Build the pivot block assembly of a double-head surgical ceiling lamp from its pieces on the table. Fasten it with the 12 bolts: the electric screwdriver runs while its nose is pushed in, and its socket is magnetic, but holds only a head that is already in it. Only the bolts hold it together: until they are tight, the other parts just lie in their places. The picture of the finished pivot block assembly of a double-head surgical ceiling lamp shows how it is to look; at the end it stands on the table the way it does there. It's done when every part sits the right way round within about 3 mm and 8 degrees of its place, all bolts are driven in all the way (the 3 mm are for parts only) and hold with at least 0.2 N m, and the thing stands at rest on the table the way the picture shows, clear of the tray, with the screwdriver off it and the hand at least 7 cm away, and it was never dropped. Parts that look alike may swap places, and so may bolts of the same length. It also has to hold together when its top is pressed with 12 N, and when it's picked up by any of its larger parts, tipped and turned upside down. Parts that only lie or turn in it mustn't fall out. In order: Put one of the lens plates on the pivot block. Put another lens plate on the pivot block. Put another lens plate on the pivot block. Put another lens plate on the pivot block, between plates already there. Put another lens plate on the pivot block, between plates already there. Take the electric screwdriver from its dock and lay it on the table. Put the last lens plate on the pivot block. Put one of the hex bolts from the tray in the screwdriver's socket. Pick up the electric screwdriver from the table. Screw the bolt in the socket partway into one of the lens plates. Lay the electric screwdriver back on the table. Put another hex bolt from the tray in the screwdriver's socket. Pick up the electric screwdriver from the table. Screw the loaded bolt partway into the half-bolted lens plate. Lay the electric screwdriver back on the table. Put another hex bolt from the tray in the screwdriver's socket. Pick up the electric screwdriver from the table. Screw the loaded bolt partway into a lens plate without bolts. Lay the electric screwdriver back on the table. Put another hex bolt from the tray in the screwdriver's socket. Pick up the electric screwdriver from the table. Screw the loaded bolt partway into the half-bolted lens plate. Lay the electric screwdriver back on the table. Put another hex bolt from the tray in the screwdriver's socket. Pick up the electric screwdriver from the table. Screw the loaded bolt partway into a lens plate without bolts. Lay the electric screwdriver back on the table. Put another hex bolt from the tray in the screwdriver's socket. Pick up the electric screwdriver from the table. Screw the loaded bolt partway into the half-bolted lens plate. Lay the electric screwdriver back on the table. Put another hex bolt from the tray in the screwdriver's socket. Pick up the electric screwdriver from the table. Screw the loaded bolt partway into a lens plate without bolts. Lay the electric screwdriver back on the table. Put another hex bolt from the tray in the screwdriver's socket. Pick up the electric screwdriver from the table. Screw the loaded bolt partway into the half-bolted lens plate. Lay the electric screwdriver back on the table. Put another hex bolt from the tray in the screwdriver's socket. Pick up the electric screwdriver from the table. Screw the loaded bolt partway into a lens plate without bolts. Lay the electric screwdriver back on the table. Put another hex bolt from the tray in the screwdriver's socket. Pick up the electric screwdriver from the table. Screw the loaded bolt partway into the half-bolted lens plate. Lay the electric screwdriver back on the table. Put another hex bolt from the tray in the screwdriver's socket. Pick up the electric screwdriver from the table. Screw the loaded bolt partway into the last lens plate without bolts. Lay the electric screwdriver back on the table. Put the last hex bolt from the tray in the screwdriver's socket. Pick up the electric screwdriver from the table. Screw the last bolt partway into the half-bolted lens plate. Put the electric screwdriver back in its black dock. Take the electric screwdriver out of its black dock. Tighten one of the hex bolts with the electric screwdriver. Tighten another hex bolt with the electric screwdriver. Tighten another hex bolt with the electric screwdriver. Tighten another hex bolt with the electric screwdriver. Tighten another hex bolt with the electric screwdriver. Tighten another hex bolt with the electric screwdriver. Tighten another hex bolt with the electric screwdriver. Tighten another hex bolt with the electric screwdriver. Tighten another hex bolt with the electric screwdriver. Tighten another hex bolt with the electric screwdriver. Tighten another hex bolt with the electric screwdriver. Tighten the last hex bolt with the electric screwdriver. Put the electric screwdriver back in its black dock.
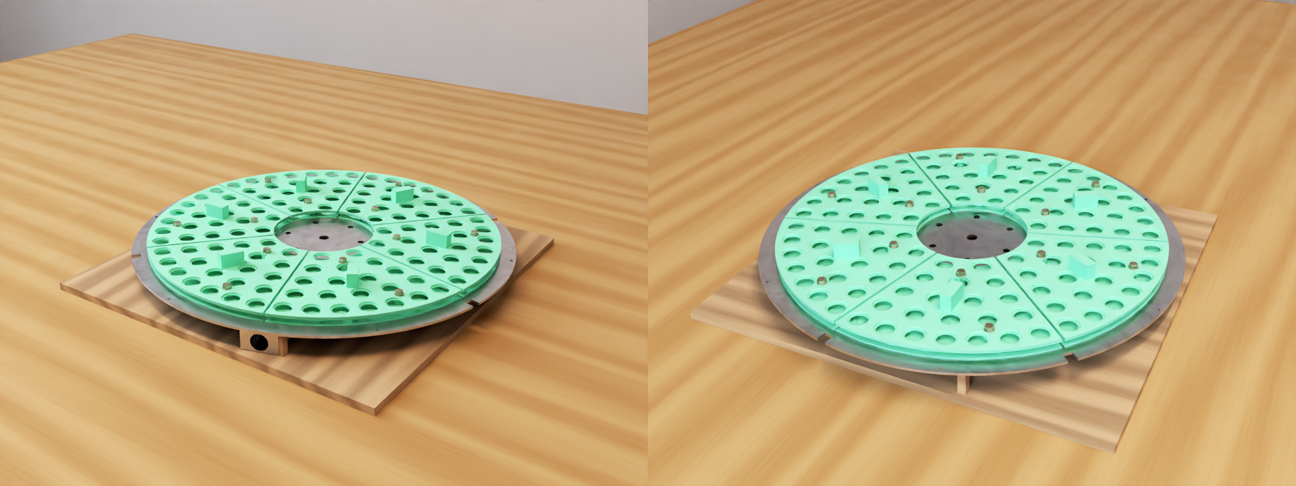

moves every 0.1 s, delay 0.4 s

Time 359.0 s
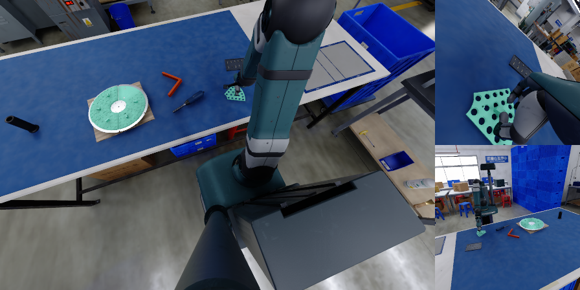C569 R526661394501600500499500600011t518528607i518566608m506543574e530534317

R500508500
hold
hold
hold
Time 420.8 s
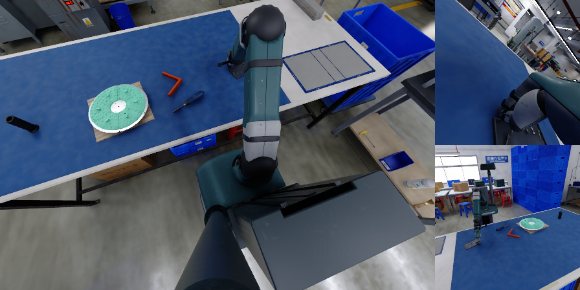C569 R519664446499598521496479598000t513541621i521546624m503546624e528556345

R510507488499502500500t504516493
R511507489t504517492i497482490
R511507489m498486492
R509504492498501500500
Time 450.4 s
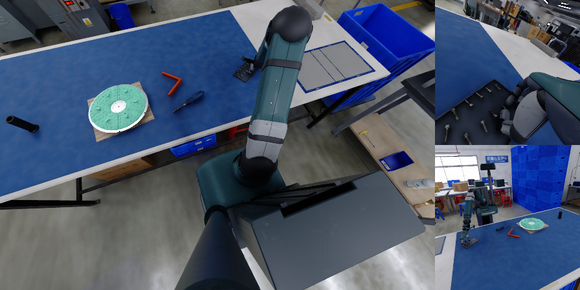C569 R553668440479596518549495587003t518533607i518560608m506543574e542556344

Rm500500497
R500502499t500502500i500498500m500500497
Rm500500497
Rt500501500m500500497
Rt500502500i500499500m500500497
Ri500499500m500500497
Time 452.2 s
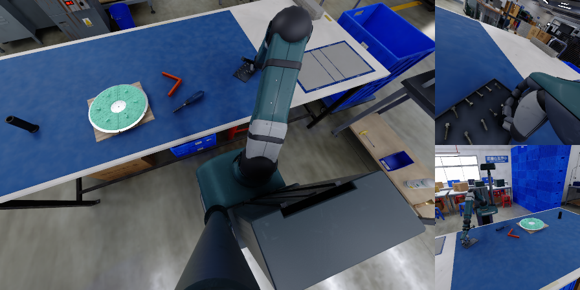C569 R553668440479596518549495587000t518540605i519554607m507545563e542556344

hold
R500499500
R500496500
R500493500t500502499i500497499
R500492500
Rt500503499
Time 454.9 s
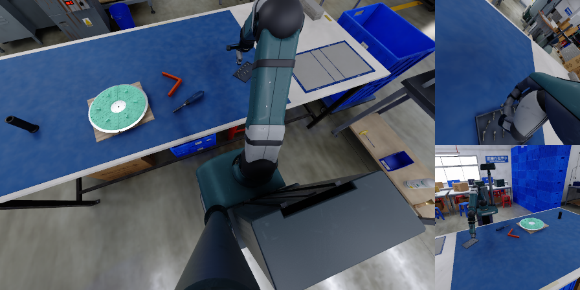C569 R529652435504599488496512599000t518541606i519553607m507545563e532548338

R453502482489466490500
R456502480489465491500
R458501478489465491500
R459501476489464492500
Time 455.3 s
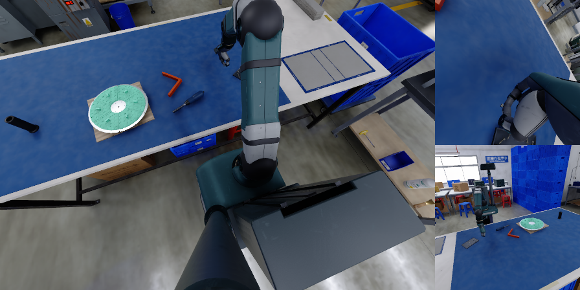C569 R510651430529593480454532583000t518541606i519553607m507545563e523551340

R460501475489464493500
R461502474489464493500
R462501473488464494500
R464501472488464495500
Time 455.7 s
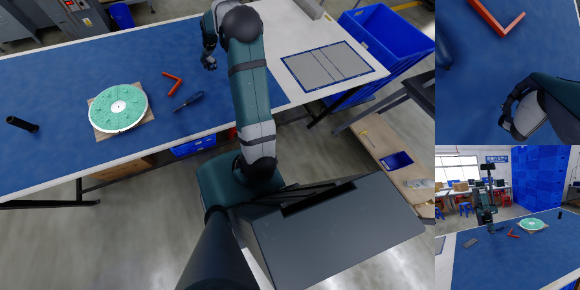C569 R493652422550585486426551544000t518541605i519553607m507545563e513555341

R467500471488464496500
R468500470487463496500
R468500469486463497500
R470501468486464497500
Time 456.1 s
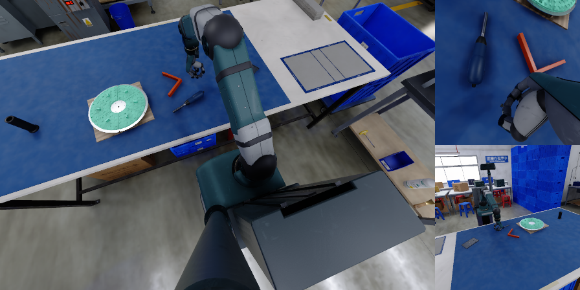C569 R477652411561579503421561492000t518541605i520553607m507545563e503558341

R472500467485464498500t501503499
R474500467484465498500
R475500468484465499500
R476500468483466500500t501503498
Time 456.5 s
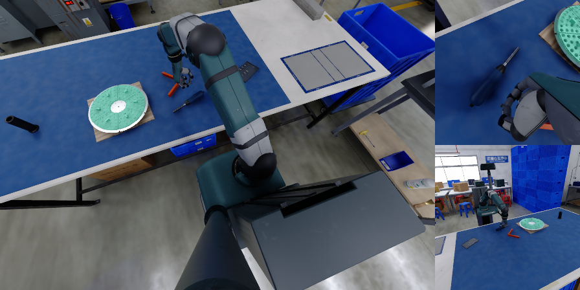C569 R463652399558579521442558443000t518541605i520553607m507545563e493561338

R478500467482466500500
R479499467481467500500
R481499467480467500500
R481499467479469500500
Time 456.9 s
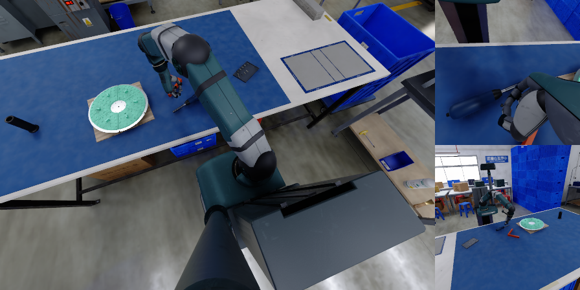C569 R451652385545584530482541411000t518541606i520553607m507545563e484564334

R482501470480472501500
R486509475483477501500
R491518481487483501500i500497499
R495526490493491500500
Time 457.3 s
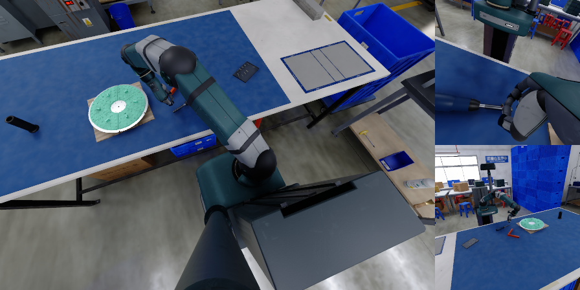C569 R441652371531592524528515405000t518541606i520553607m507545563e476568329

R497528496497496500500
R499523499
R500516500
R501508501
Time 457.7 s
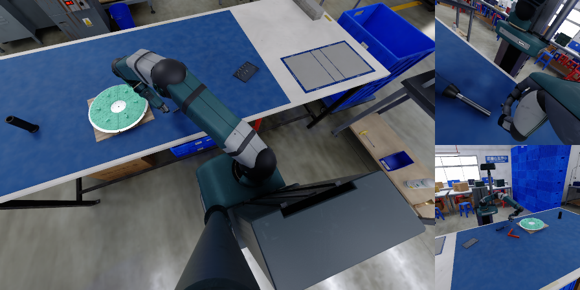C569 R435657361524596511556496417000t518541606i519553607m507545563e469573326

hold
hold
hold
R500500500
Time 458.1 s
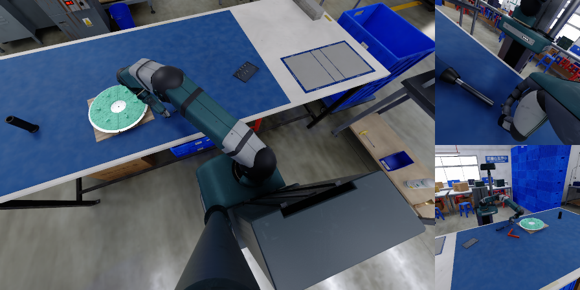C569 R434666360524596510557494418000t518540606i519553607m507545563e467579327

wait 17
Rt500504498
R502501501498500498500t500506497i501495497
R503502502496500497500i501494497
R504503504496500497500
R504503504497500498500
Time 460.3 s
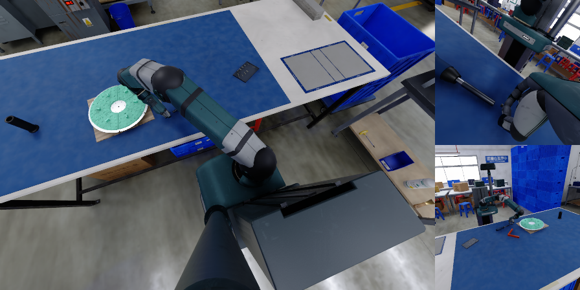C569 R434666360524596510557495418000t518540606i519553607m507545563e467579327

R503502503t501507496
R502501502499501499500
R502500502
R502500502
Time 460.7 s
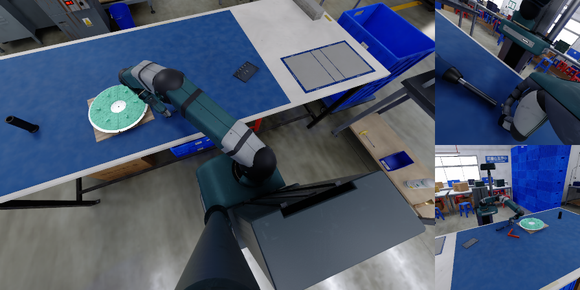C569 R436666361527596507557489418000t518541606i519553607m507545563e466583328

hold
R502500500500500501500
R502501500502500503500
R502500500505501506500
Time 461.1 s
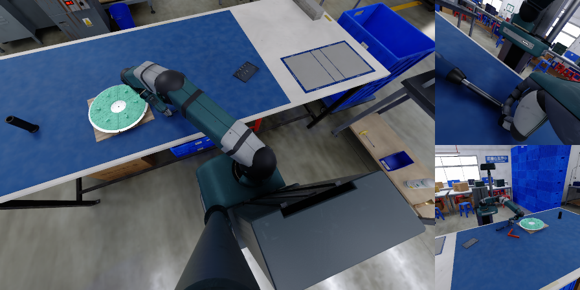C569 R437667362529596505556487418000t518541606i519553607m507545563e466585329

R501499500507501508500
R501498500508501509500
R501498501509501510500
R501499501509501510500
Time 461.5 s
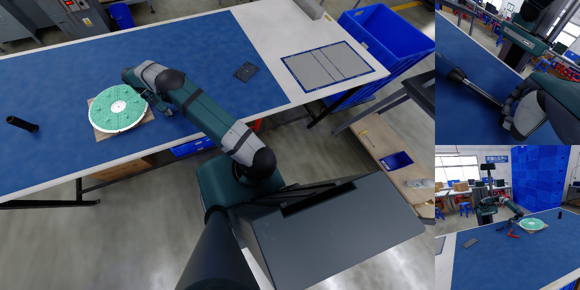C569 R437667362527596506556489418000t518541606i519553607m507545563e467583329

R502499500508501509500
R502499500507501509500
R502499501506500507500
R502499501504500505500
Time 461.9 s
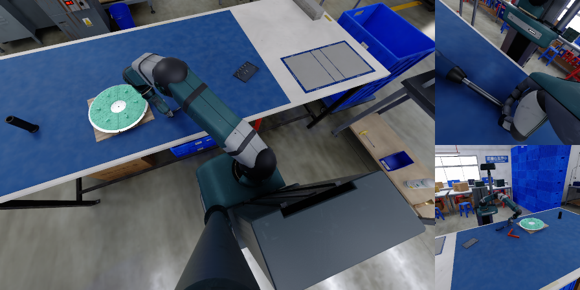C569 R437667362515597517555506417000t518541606i519553607m507545563e471572326

hold
R501499501499500499500
R501500501
R501501501498500498500
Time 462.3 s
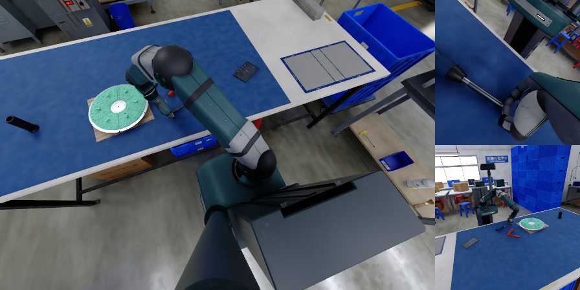C569 R437667363503596527553521418000t518541606i519553607m507545563e475563323

hold
R499500499
R498500498
R497500498
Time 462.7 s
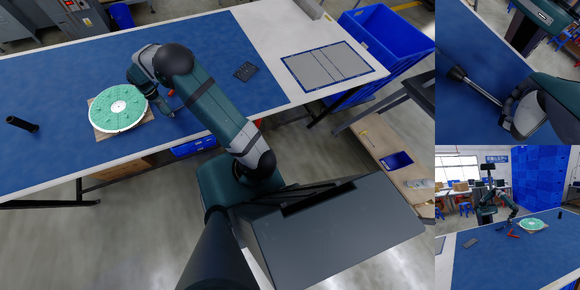C569 R437667363503596527553522418000t518541606i519553607m507545563e475562323

R497500498500500500500
R497500498
R498500498500500500500
hold
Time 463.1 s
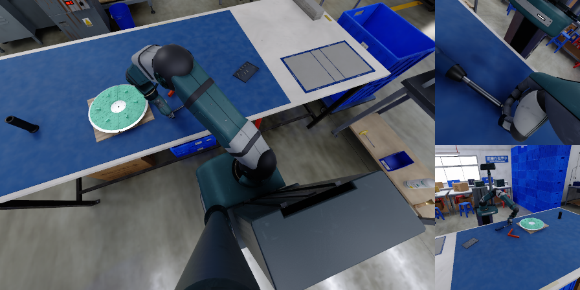C569 R437667363504596526553520418000t518541606i519553607m507545563e475563323

hold
hold
hold
hold
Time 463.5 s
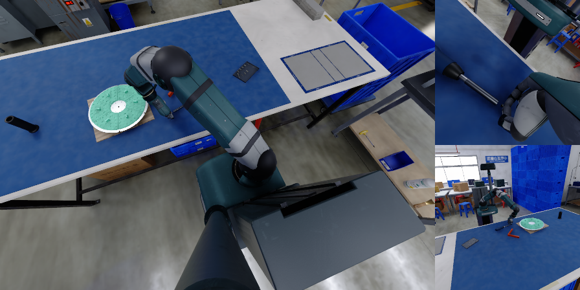C569 R436667362504596527553520418000t518541606i519553607m507545563e474563323

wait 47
Rt501504498i501497498
Rt500501500i500499500
Rt500498500i500502500
Rt500496500i499504500
Rt500495500i499504500
Rt500497500i500504500m500499504
Rt500498500i500502500m500499506
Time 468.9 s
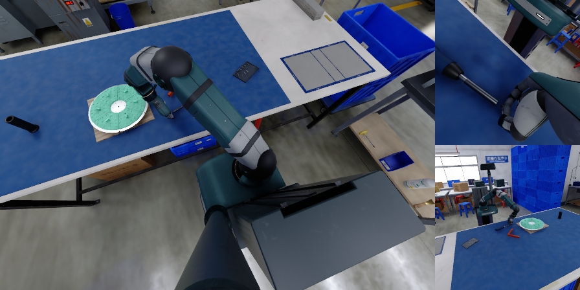C569 R436667362504596527553520418000t518540606i519553608m507545563e474563323

hold
Rm500500506
R499499499m500500506
R497499497500499500500m500500502
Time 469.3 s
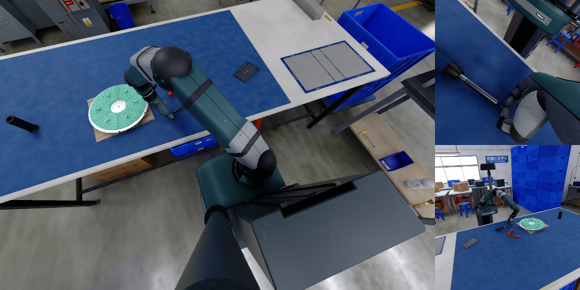C569 R436667362504596527553520418000t518536606i519558608m507544565e474563323

R496498496m500500502
R495495496500498500500m500500502
R496491497
R497487498
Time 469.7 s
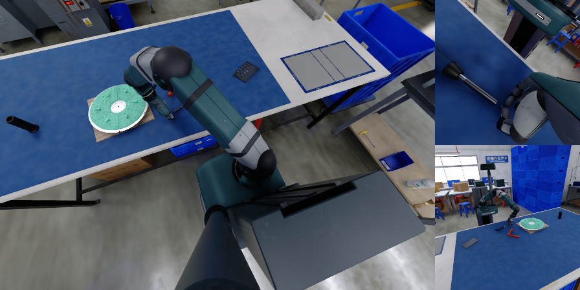C569 R435667361504596527553520418001t518535606i519558608m507544572e474563323

R499484500
R500485501
hold
hold
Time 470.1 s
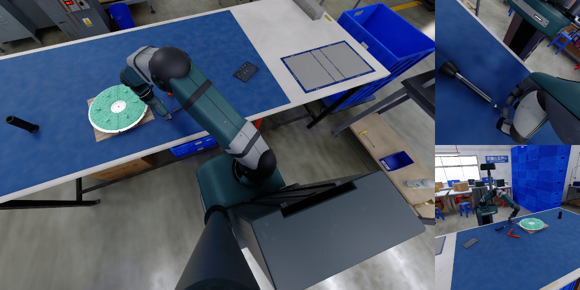C569 R433664360504596527555520419001t518535606i519558608m507544574e473563321

hold
hold
hold
hold
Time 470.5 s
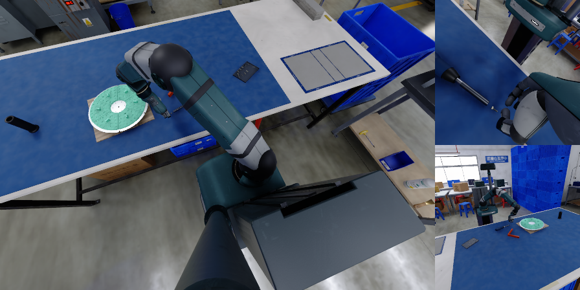C569 R433660360504596527555521419001t518535606i519558608m507544574e475560320

Ri500501501
Rt500496505i499506507m499500504
Rt500485514i497521516m499504522
Rt501468518i499536516m497526543
Rt499459512i502540508m498549544
Rt499471505i505527501m497558529
Rt497482499m501535510
Rt498492498m501519500
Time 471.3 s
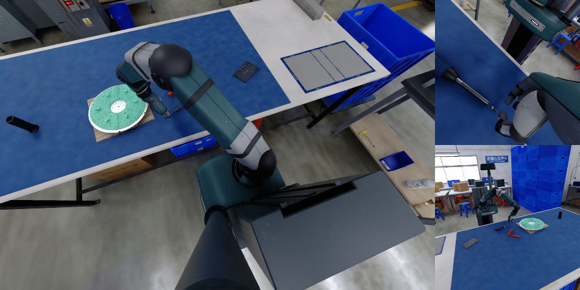C569 R433660360504596527555520419016t518527615i516571620m506544587e474560320

Rt498495499m501508499
R500499500t499502501i500498501m500498500
R500493500t500517501i500488501m500487500
R500484499501501500500t500516501m500488500
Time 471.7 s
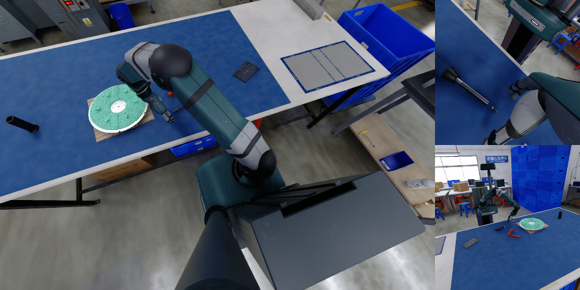C569 R433660360504596527555520419096t516491624i521606624m503600626e474560320

R504481501506509501500i500488500m500488500
R508482503512521502500t500509499i500490499
R512489506517531503500t500506500i500495500m500495500
R513496508518536504500t500505500i500495500m500495500
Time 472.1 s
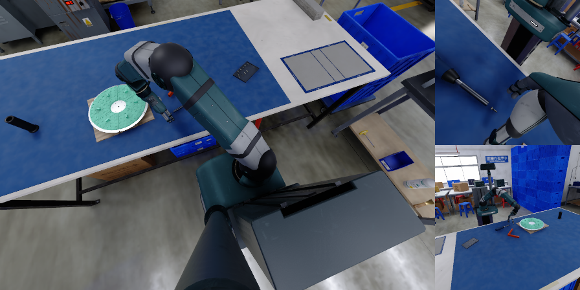C569 R433658360504596527555520419084t515498625i521598626m504596625e475560320

R513500509517539505500t500505500i500497500m500498500
R514500509516540507500t500512499i500492500m500496499
R515500510515541508500t501521497i500487499m500494499
R514499511514542509500t500497500i500499500m500499500
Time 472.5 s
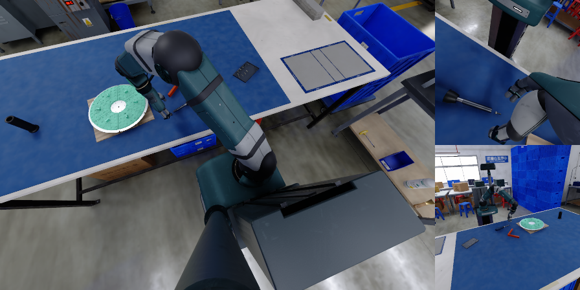C569 R437652362513590542525538411063t515509624i521587625m504587625e480552317

R514499512512543510500i500504500
R515499512511543512500m500502501
R515499512510544513500
R514499512508544514500
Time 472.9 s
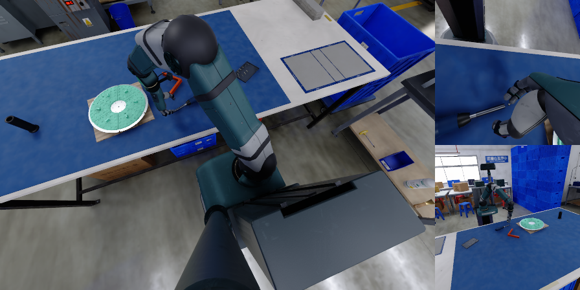C569 R444651366532581549470558424041t516523623i521577625m504582625e487546315

R514499512507544515500
R516499513506543517500
R517498513505543519500
R517499513504543520500
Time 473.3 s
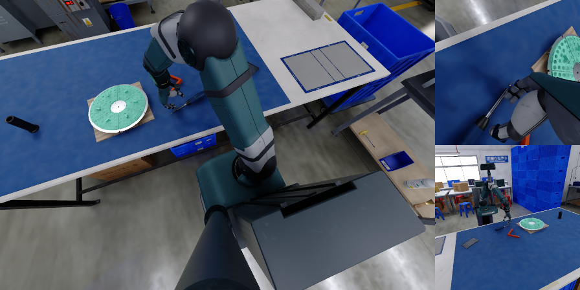C569 R450651371546581536424557468058t515511624i521583625m504583626e495540313

R518499512503541521500
R519499511503539522500
R518499509502535521500
R516499508501529518500
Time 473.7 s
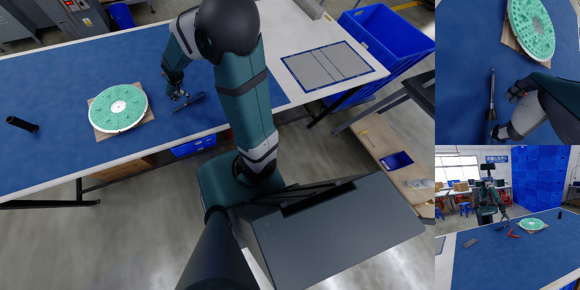C569 R456651375540591514410535527058t515510624i521583625m504583626e503536311

R512500506501521514500
R508500504501514510500
R505500503501507505500
R503500502500503502500
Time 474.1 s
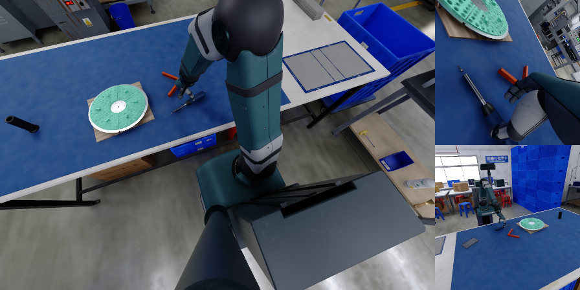C569 R463651379515599502431509572058t515510624i521583625m504583626e510532309

hold
hold
R500500500
hold
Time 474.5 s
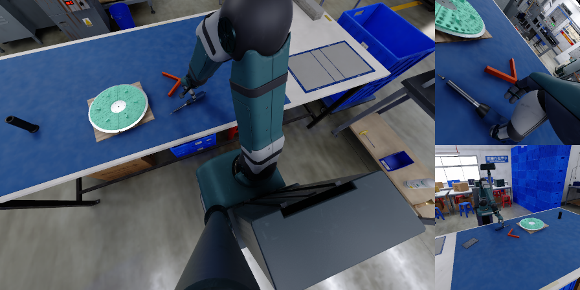C569 R465651381503600502445500583058t515510624i521583625m504583626e512532308

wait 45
Rt500496501i499505501m500491496
Rt500488501i497512501m500476485
Rt500483500i495519499m501463463
Rt500482498i495517498m502471457
Rm502484469
hold
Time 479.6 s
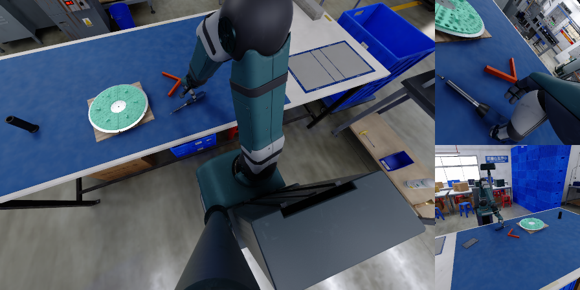C569 R465651381503600501445500584059t515508625i520586626m504578623e512532308

Ri500501500m500498493
Rm500500495
R499500499t500508501i500495501
R493501495500499501500t500516500i500489501
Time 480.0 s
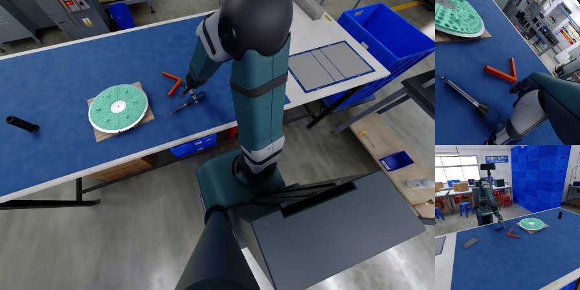C569 R465651381503600501445500584070t515489623i515604624m506544580e512532308

R485502489500498502500t500515498i500484498
R474505482499496503500t500512493i500487494
R465506476498495504500t500512486i500486484
R462507473498495504500t501511485i501488485
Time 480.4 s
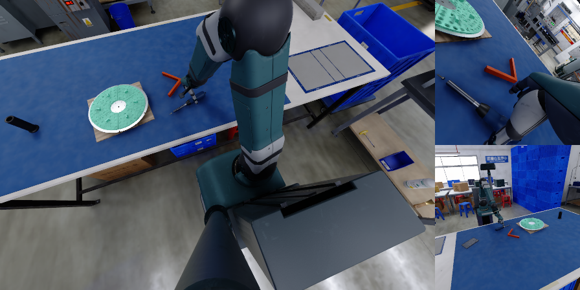C569 R465651380503600501445500584065t515492624i515602625m506543575e512532308

R463506472498495504500t501512489i501490489
R467509476498496504500t501512494i501490496
R472512480498497503500i501490499
R481515487499498502500t501510499i501488500
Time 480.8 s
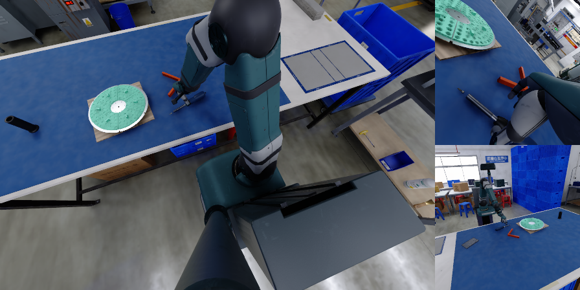C569 R451653371498600500440499580033t516513612i515579611m506544575e507533307

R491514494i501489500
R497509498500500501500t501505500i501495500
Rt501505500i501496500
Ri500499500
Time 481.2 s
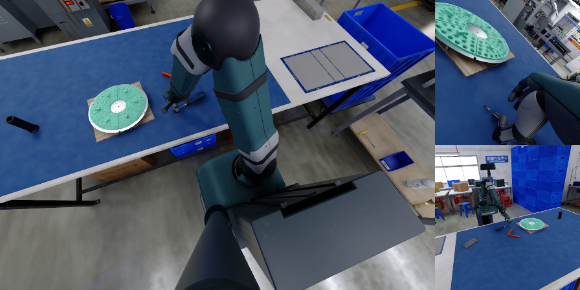C569 R441657364494600497436498577018t517524606i517569608m506543575e503534307

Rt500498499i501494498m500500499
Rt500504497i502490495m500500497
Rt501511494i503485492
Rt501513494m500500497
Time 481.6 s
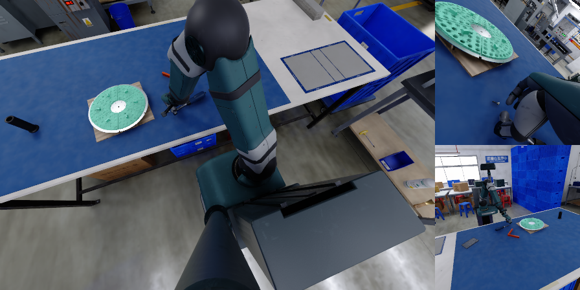C569 R439661363493600497436498577006t518531606i518561608m506543574e499536309

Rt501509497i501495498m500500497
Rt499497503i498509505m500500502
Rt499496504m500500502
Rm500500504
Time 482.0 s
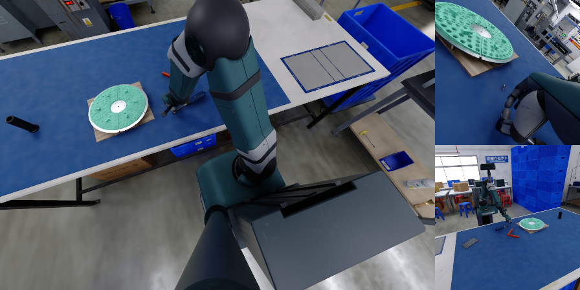C569 R439661363493600497436498577000t518537603i520550603m506543572e499536309

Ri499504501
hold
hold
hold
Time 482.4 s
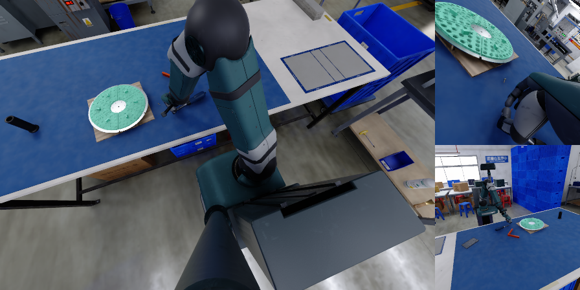C569 R439661363493600497436498577000t518536605i519557607m506543572e499536309

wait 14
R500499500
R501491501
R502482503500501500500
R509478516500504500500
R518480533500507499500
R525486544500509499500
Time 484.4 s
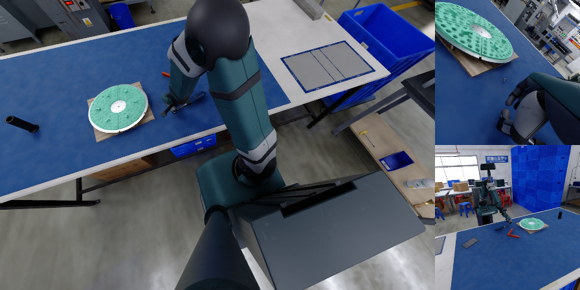C569 R439660363493600497436498577002t517535607i518560608m506543574e500536309

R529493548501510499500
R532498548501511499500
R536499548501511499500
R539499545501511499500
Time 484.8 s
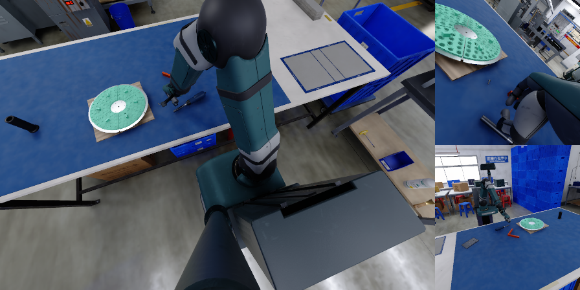C569 R444652372494600498442498581002t517535607i518560608m506543574e504534307

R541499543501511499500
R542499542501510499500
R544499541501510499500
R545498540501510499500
